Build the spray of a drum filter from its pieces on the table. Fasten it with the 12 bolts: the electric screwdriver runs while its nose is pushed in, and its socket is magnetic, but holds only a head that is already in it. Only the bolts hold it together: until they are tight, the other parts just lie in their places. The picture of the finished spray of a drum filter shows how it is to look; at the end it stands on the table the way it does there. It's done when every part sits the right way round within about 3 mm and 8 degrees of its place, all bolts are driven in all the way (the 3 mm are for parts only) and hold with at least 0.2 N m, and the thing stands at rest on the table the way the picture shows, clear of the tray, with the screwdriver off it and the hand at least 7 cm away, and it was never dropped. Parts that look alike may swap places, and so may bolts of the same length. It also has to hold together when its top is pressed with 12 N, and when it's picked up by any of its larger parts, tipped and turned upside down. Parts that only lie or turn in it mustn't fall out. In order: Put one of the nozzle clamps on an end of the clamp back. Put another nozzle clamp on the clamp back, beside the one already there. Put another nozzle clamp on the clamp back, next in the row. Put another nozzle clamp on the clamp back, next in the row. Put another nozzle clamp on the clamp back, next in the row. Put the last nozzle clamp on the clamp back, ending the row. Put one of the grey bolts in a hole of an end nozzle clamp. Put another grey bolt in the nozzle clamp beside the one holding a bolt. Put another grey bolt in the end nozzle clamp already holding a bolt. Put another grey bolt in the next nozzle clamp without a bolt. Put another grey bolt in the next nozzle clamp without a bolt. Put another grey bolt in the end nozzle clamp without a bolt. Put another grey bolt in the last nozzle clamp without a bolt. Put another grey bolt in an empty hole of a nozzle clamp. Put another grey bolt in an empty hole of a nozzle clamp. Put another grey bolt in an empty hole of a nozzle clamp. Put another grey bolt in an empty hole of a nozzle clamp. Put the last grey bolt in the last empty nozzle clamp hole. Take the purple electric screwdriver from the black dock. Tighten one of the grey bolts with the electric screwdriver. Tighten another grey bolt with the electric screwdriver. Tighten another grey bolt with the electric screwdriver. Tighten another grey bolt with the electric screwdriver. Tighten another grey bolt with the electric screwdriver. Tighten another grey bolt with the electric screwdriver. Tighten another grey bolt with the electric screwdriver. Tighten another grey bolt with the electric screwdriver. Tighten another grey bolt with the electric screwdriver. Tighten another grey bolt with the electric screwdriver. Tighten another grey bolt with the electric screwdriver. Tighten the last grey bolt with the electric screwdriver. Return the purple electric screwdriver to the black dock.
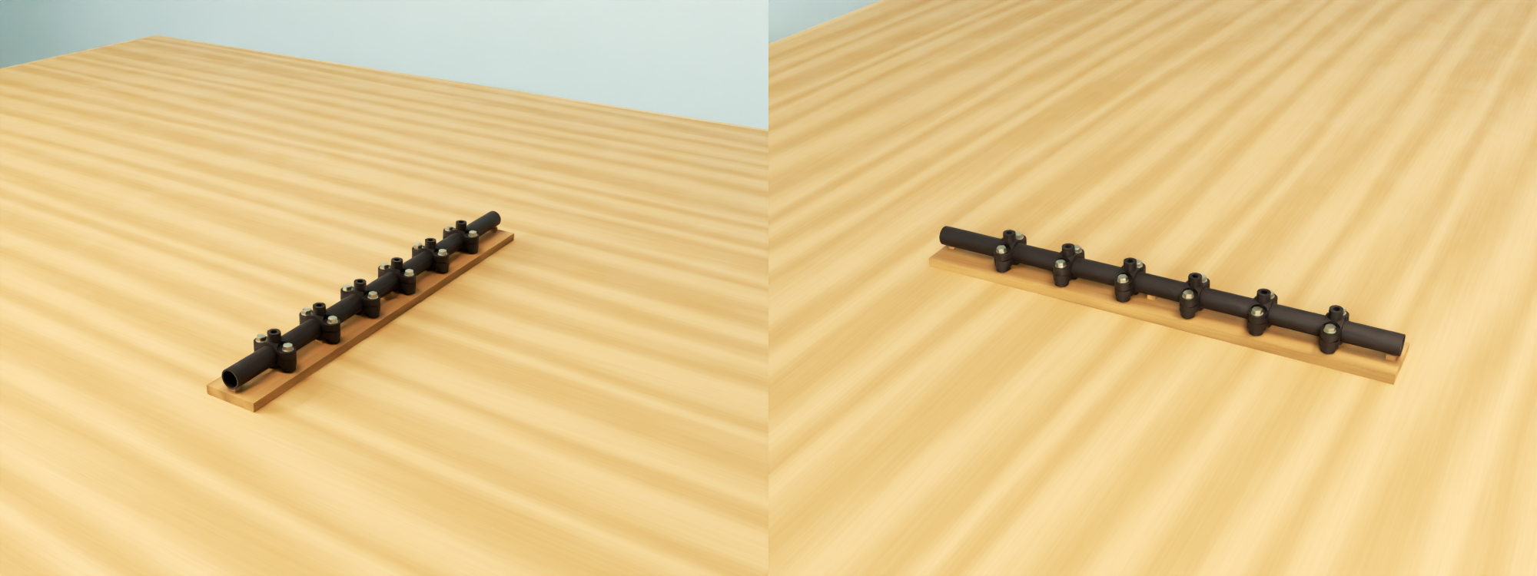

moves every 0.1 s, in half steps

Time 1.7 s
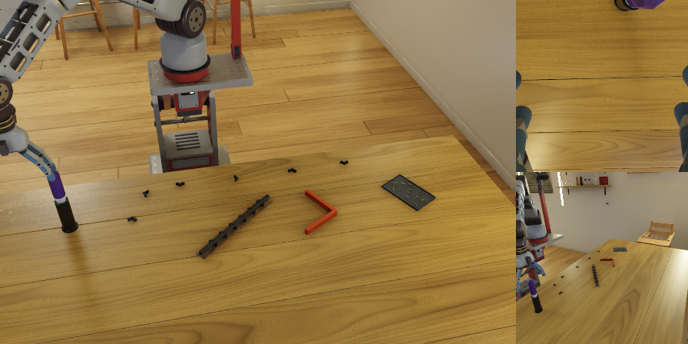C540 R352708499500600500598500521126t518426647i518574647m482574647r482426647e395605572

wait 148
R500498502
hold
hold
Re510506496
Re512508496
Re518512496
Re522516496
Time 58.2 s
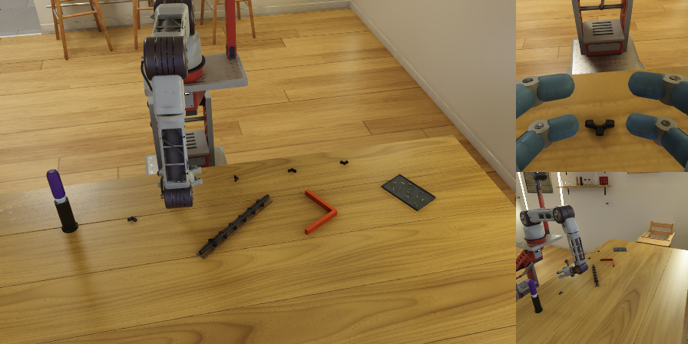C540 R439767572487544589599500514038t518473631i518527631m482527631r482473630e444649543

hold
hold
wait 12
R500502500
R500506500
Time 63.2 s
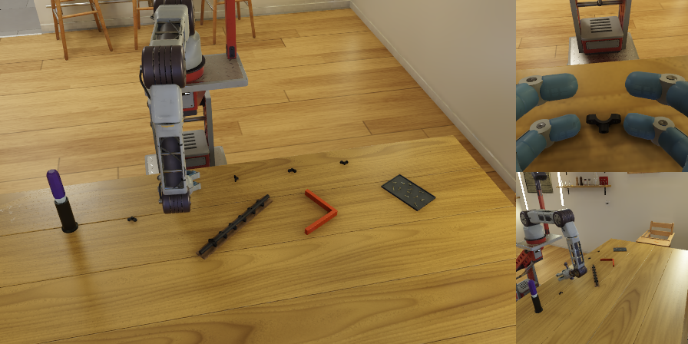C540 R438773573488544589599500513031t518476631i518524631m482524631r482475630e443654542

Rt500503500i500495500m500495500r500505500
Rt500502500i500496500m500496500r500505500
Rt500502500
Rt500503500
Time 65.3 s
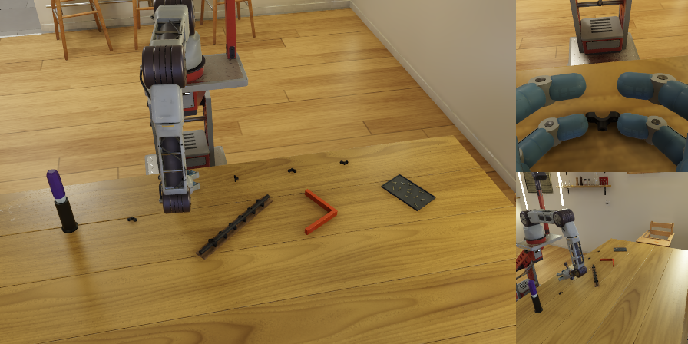C540 R438773573488544589599501513021t518481631i518519630m482520631r482480631e443654542

R500496500
R500490500m500497499
R504482494496500502500
R508476488490500506500
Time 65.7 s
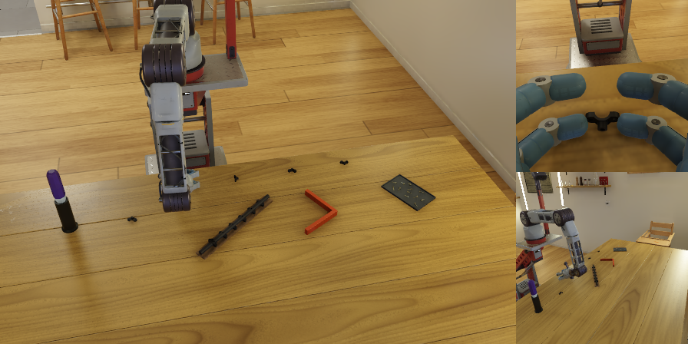C540 R438771573488545589599501513021t518481631i518519630m482520631r482480631e443652542

R518472476480498514500r500503499
R528472464472496520500
R541476450460498526500
R547482442450502527500
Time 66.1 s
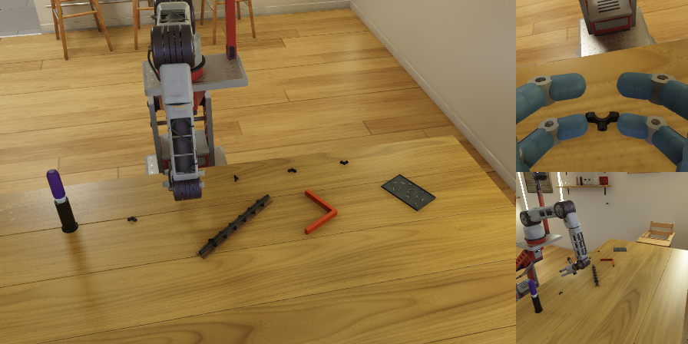C540 R443766566480558579598516513021t518481631i518519630m482520631r482480631e451640545

R551488435444506525500
R553490429442510521500m500497500
R555494425442516517500
R557496425442520513500r500504499
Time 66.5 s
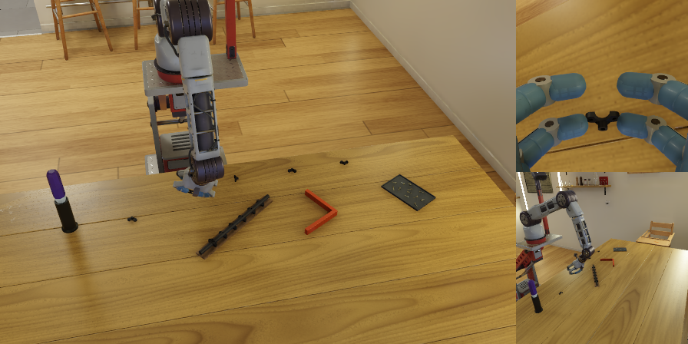C540 R453765551474581552594533496021t518481631i518519630m482520631r482480631e461626552

R557500425442524507500m500496499
R559500423444528501500m500496498
R561504419446532495500
R563510419448534491500r500503498
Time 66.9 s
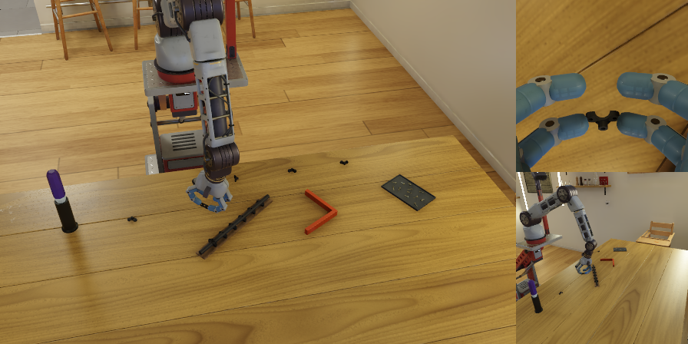C540 R465766534478595523589529466021t518481631i518519630m482519632r482481631e466620556

R561512421450534487500
R561516427456532484500
R549518439466528484500m500496497r500504498
R534522454476520486500
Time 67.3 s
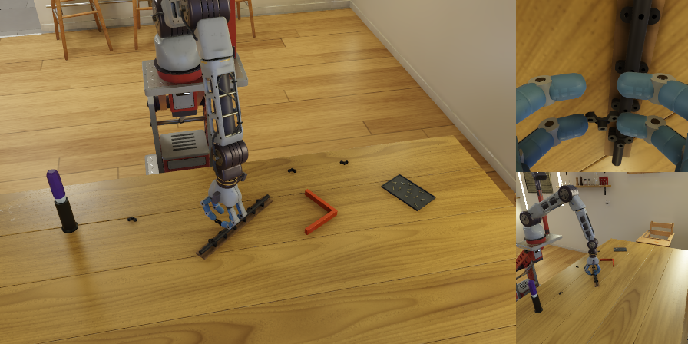C540 R477769519490599498580507441021t518481631i518519630m482519631r482480631e469620557

R518520474486512490500
R508518490
R502510498
hold
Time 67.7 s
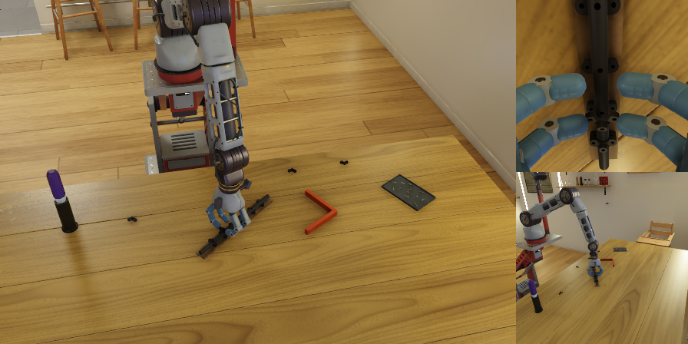C540 R480772515494600492577500436021t518481631i518519630m482519630r482480631e470623556

R500500500
Rr500505498
hold
Rm500495498
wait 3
Rr500505497
hold
hold
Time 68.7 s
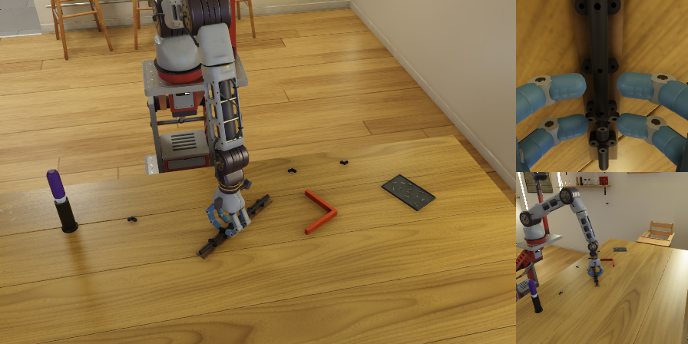C540 R480772515494600492577500436021t518481631i518519630m482520631r482480630e470623556

hold
Rr500506498
hold
hold
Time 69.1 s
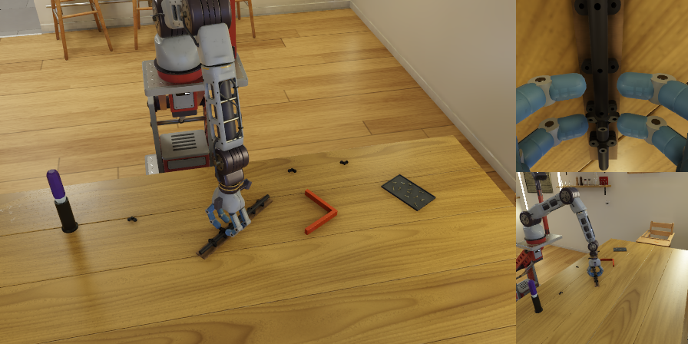C540 R480772515494600492577500436021t518481631i518519630m482520631r482481631e470623556

Rm500494498
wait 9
Rm500493497
Rr500506497
hold
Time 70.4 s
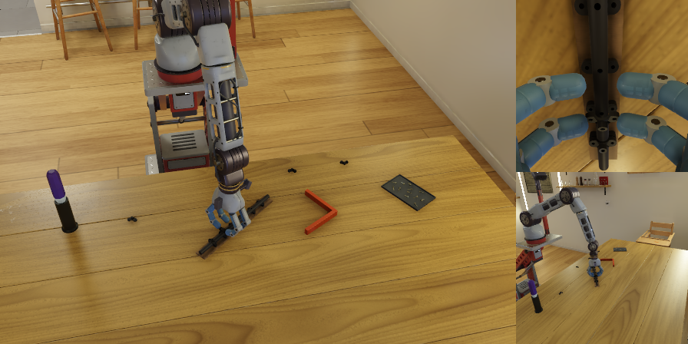C540 R480772515494600492577500436021t518481631i518519630m482519631r482481631e470623556

hold
Rr500507497
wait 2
R500502500
R500504500500502500500
R498506500500504502500m500493496
R498506500500504502500
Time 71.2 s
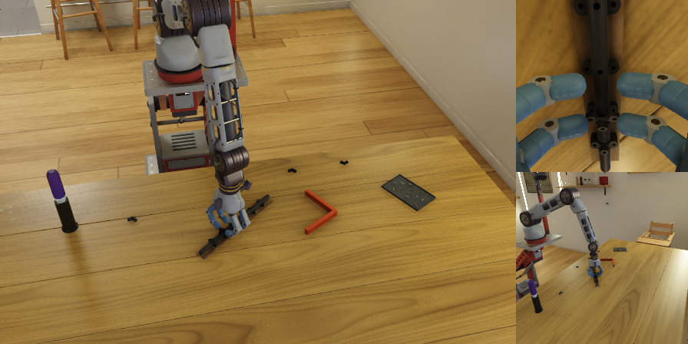C540 R480773515493599492576500435021t518481631i518519630m482519631r482480631e470624556

hold
R500504500
R500504500
R500504500
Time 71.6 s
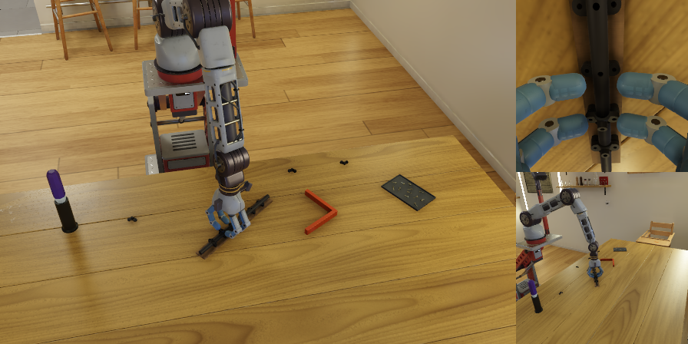C540 R480774515493599492576500435021t518481631i518519630m482519630r482480631e470625556

R500504500
R500504500m500492497
R500504500r500508497
hold
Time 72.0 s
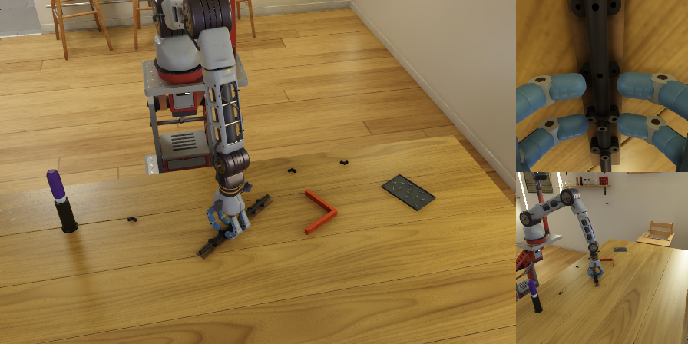C540 R480775515493599492576500435021t518481631i518519630m482520631r482481631e470625555

hold
Rr500508496
Rm500492496
hold
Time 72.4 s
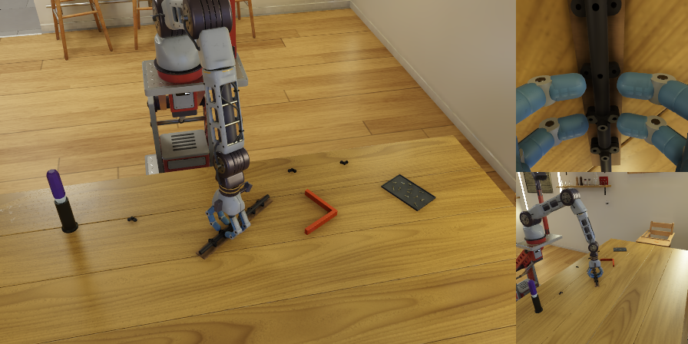C540 R480775515493599492576500435021t518481631i518519630m482520631r482481631e470625555

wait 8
Rm500491496
Rt500499500m500492496r500507496
Rt500498500i500502501m500493496r500506496
Rt500499500i500501501r500507496
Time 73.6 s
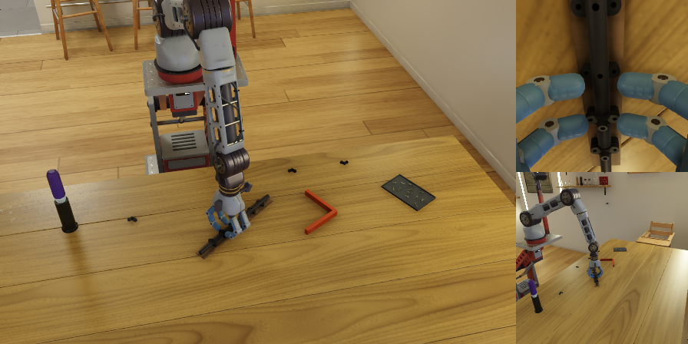C540 R480775515493599492576500435023t518480631i518520631m482519631r482480630e470625555

Rt500497500i500503500m500495496r500504496
Rt500498500m500496496
Rr500503497
Ri500501500r500504498
Rt500497500i500503500m500500499r500500499
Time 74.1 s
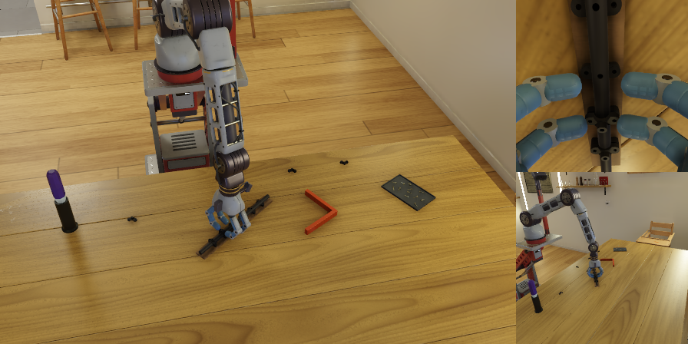C540 R480775515493599492576500435028t518478631i518522630m482519629r482480629e470625555

Rm500501499r500500499
Rt500498500m500502500r500499499
Rm500503501r500498500
Rm500504502r500496502
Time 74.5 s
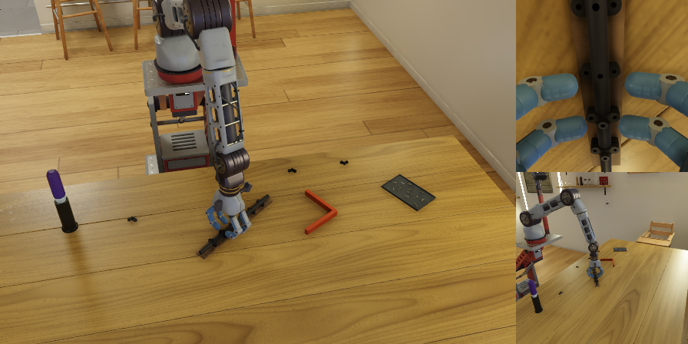C540 R480775515493599492576500435033t518475631i518525630m482521628r482479628e470625555

Rt500501500i500499500m500503502r500497502
Rt500497500i500503500m500505502r500495502
Rm500504501r500496501
hold
